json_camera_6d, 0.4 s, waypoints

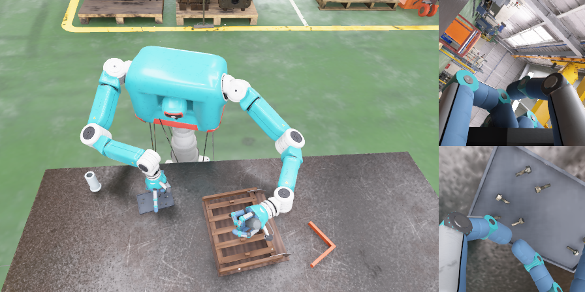R -257 197 1234, 4 65 76, -100 3 3, 6, tips 0 -10 111, 96 0 109, 0 10 111, -96 0 108. L 44 272 912, -83 40 -38, 55 60 -58, 0, tips 0 3 115, 6 0 78, 0 -11 77, -8 0 77. Base. Camera 1105, 4 -65 -76
{"right": {"position": [-0.257, 0.197, 1.234], "rotation": [0.001, 0.757, -0.653, -0.999, 0.026, 0.028], "gripper": 0.006, "thumb": [0.000, -0.010, 0.111], "index": [0.096, 0.000, 0.109], "middle": [0.000, 0.010, 0.111], "ring": [-0.096, 0.000, 0.108]}, "left": {"position": [0.044, 0.272, 0.912], "rotation": [0.002, 0.689, 0.725, 0.551, 0.604, -0.576], "gripper": 0.000, "thumb": [0.000, 0.003, 0.115], "index": [0.006, 0.000, 0.078], "middle": [0.000, -0.011, 0.077], "ring": [-0.008, 0.000, 0.077]}, "base": [0.000, 0.000, 0.000]}

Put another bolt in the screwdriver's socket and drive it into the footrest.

{"right": {"position": [-0.258, 0.198, 1.237], "rotation": [0.001, 0.758, -0.652, -0.999, 0.026, 0.028], "gripper": 0.006, "thumb": [0.000, -0.010, 0.111], "index": [0.096, 0.000, 0.109], "middle": [0.000, 0.010, 0.111], "ring": [-0.096, 0.000, 0.109]}, "left": {"position": [0.130, 0.270, 0.945], "rotation": [0.049, 0.738, 0.672, 0.566, 0.534, -0.628], "gripper": 0.003, "thumb": [0.000, 0.003, 0.115], "index": [0.021, 0.000, 0.018], "middle": [0.002, -0.023, 0.017], "ring": [-0.021, -0.002, 0.017]}, "base": [0.000, 0.000, 0.000]}
